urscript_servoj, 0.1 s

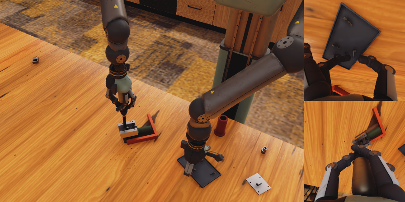R joints 96 34 -126 91 -60 2 36, 548 -261 945, 1 -6 -100, -34 94 -6, 25, tips 0 -7 144, 23 1 146, 0 36 145, -23 0 146. L joints 71 3 -121 53 -54 5 -30, 543 64 782, -5 -1 -100, 100 7 -5, 16, tips 0 18 129, 23 -102 129, 0 -16 131, -23 -102 129. Torso joints 879. Base. Camera 1122 256 1679, -61 -40 -69, -54 84 0
servoj([1.6776, 0.6015, -2.2057, 1.5855, -1.0387, 0.0347, 0.6248]) # right
rq_move(204) # right
set_thumb([0.000, -0.007, 0.144]) # right
set_index([0.023, 0.001, 0.146]) # right
set_middle([0.000, 0.036, 0.145]) # right
set_ring([-0.023, 0.000, 0.146]) # right
servoj([1.2315, 0.0559, -2.1144, 0.9256, -0.9447, 0.0825, -0.5207]) # left
rq_move(223) # left
set_thumb([0.000, 0.018, 0.129]) # left
set_index([0.023, -0.102, 0.129]) # left
set_middle([0.000, -0.016, 0.131]) # left
set_ring([-0.023, -0.102, 0.129]) # left
set_torso([0.879])
set_base([0.000, 0.000, 0.0000])

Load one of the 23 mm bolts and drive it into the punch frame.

servoj([1.6767, 0.6098, -2.2060, 1.5940, -1.0348, 0.0320, 0.6227]) # right
rq_move(233) # right
set_thumb([0.000, 0.011, 0.134]) # right
set_index([0.023, 0.000, 0.146]) # right
set_middle([0.000, 0.013, 0.139]) # right
set_ring([-0.023, -0.001, 0.145]) # right
servoj([1.2320, 0.0567, -2.1140, 0.9279, -0.9448, 0.0815, -0.5200]) # left
set_index([0.023, -0.102, 0.130]) # left
set_middle([0.000, -0.015, 0.130]) # left
set_base([0.000, 0.000, 0.0004])
